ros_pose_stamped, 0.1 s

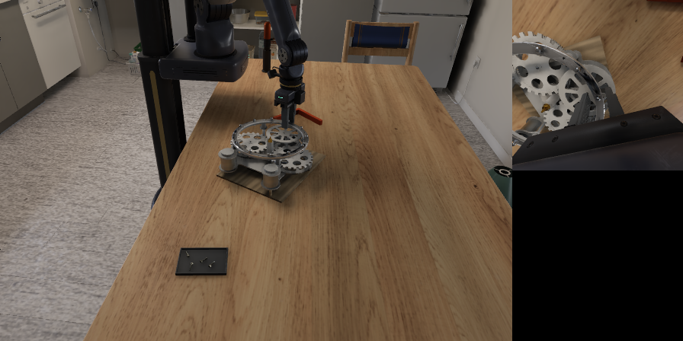R 360 -318 866, -1 0 -100, 45 89 0, 30. Base. Camera 385 -1411 1439, -9 81 -57, 99 12 1
pose: {position: {x: 0.3604, y: -0.3185, z: 0.8663}, orientation: {x: -0.231, y: -0.973, z: -0.001, w: 0.003}}
gripper: {position: 0.0304}
base: {forward: 0.0000, left: 0.0000, turn_left: 0.000}

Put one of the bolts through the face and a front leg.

pose: {position: {x: 0.3609, y: -0.3189, z: 0.8707}, orientation: {x: -0.231, y: -0.973, z: -0.001, w: 0.003}}
base: {forward: 0.0000, left: 0.0001, turn_left: 0.000}
